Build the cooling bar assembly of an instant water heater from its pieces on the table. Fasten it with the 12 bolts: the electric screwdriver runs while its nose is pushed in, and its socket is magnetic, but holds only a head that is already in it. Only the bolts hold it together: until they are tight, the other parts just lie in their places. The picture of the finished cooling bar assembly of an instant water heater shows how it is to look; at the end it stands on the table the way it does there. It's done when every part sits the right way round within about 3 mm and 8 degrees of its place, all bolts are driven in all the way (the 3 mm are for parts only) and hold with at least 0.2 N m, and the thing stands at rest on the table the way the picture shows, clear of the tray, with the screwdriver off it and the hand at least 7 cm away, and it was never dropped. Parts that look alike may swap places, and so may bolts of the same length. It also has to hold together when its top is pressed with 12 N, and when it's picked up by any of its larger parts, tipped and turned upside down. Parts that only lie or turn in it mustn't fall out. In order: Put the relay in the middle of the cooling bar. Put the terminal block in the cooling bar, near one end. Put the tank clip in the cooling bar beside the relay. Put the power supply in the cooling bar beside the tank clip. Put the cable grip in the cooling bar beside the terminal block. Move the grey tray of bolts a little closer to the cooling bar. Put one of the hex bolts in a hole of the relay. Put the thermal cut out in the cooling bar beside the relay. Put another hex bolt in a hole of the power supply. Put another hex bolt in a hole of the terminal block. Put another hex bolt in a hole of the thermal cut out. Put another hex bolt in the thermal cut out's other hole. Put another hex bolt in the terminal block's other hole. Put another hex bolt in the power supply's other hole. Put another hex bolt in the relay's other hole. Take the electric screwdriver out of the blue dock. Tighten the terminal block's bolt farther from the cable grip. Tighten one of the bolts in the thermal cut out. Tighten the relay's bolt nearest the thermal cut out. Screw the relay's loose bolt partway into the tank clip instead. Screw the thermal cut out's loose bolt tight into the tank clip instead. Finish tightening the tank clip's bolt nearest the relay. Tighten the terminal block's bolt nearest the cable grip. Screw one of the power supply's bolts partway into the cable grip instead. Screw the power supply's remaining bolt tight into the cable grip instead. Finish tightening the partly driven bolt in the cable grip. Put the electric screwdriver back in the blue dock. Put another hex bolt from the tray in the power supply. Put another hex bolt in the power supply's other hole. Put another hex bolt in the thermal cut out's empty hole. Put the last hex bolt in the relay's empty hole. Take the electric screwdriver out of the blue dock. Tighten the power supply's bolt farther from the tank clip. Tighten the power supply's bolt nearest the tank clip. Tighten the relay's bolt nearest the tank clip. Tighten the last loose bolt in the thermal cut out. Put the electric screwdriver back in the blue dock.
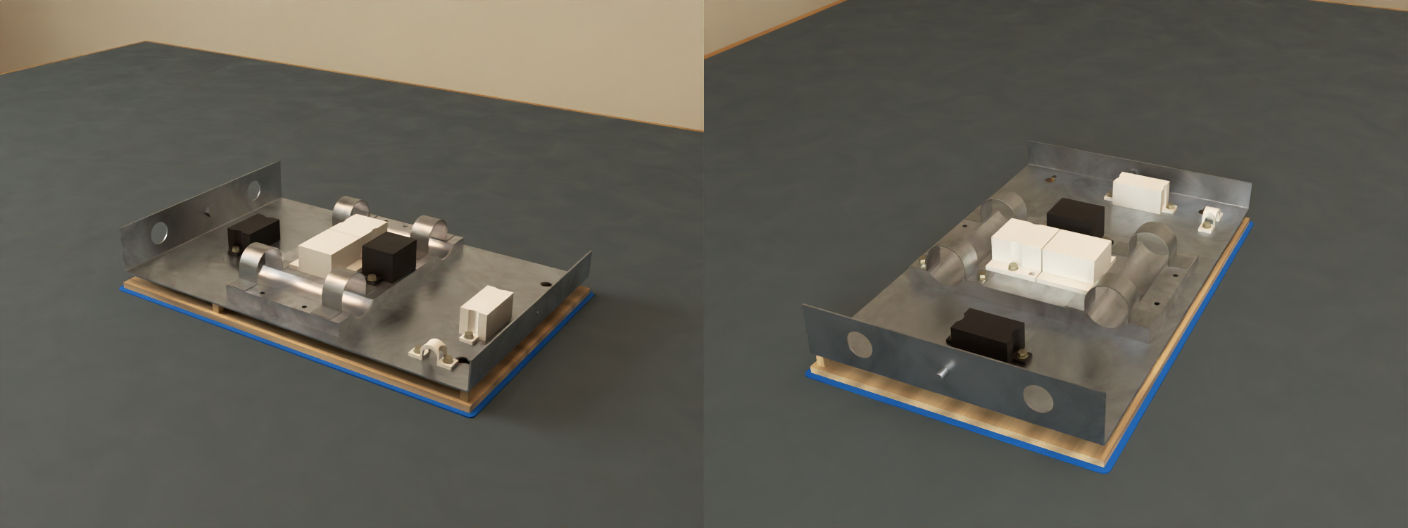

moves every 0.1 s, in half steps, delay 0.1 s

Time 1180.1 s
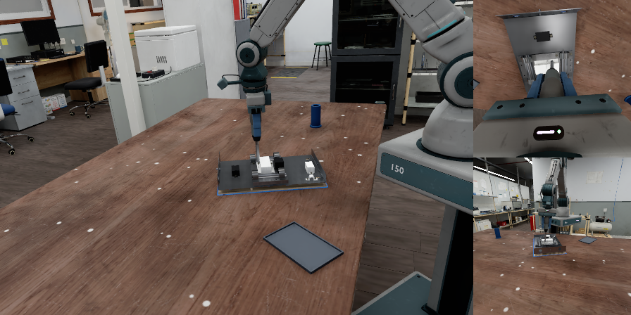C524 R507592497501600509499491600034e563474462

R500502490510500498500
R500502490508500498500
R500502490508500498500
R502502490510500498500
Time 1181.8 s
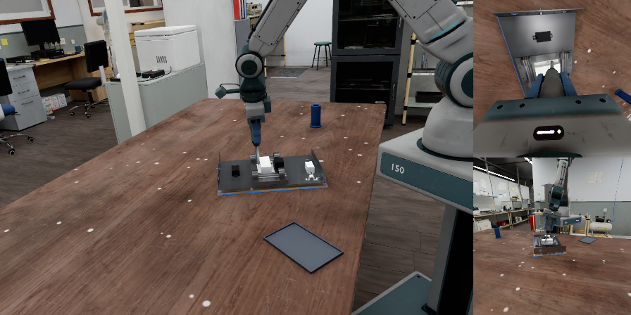C524 R507595493503597523498477597034e559474453

R500502510488500501500
R500502510488500501500
R502502508488500501500
R502502508490500500500
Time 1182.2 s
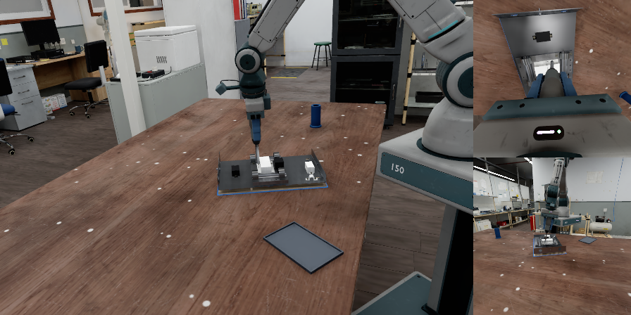C524 R507594495503599516499484599034e561474458

R502502508490500500500
R502504508488500501500
R502502510488500503500
R502502510488500503500
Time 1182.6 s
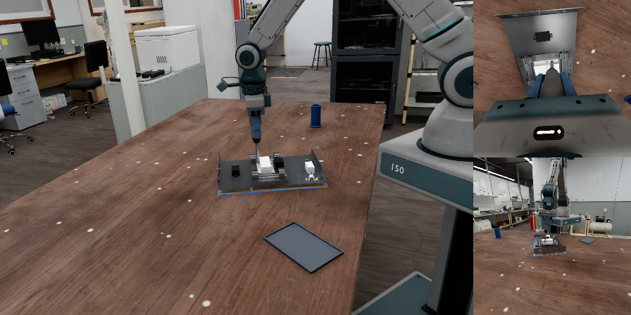C524 R507594497502600509499492600034e562474463

R500502508490500500500
R500502508490500500500
R500502506492498502500
R500502504494500502500
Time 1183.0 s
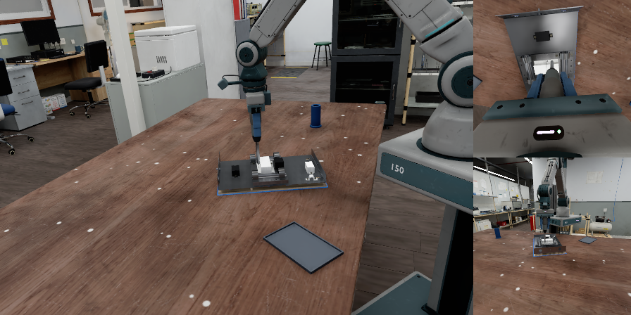C524 R507594499501600501499499600034e564475468

hold
hold
hold
hold
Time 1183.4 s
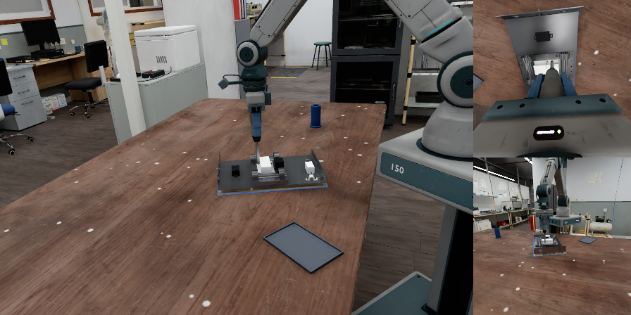C524 R507594499500600500499500600034e564476469

hold
R500502500
R500506500
R500508500
R500510500
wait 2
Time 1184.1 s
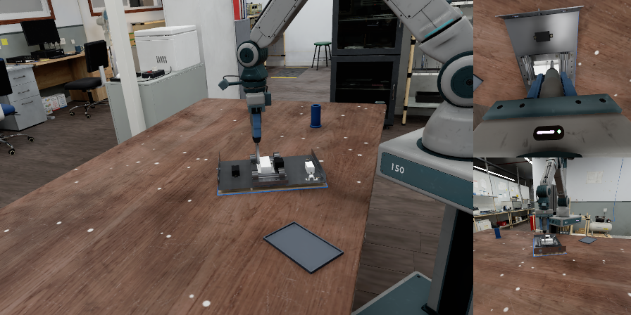C524 R507595499500600500499500600034e564476469

R500508500
hold
hold
hold
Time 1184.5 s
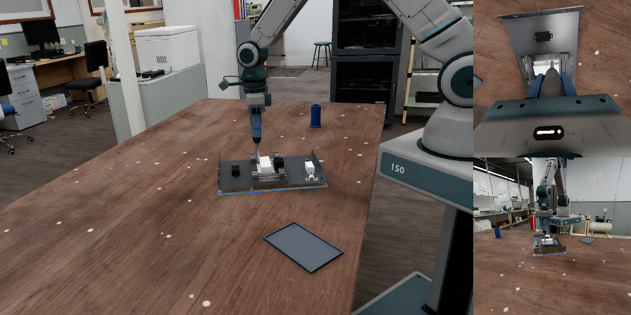C524 R507595499500600500499500600034e564476470

hold
hold
hold
hold
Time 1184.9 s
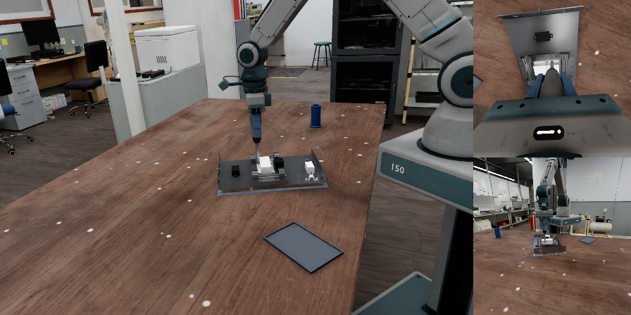C524 R507595499500600500499500600034e564476470

R500508500
hold
hold
hold
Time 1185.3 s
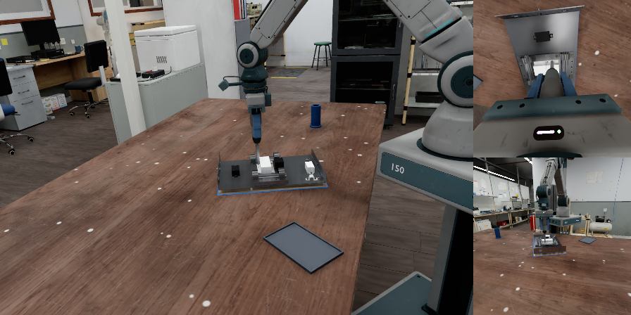C524 R507595499500600500499500600034e564476470

hold
hold
hold
hold
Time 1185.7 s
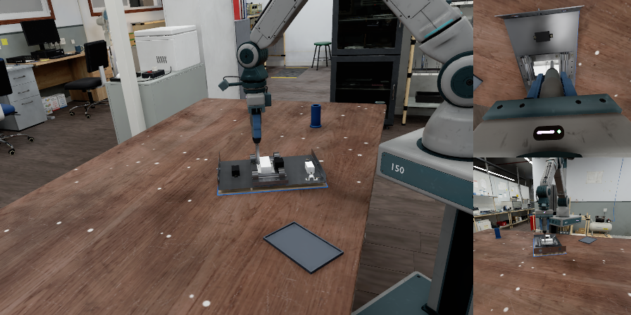C524 R507595499500600500499500600034e564476470

hold
hold
R500508500
hold
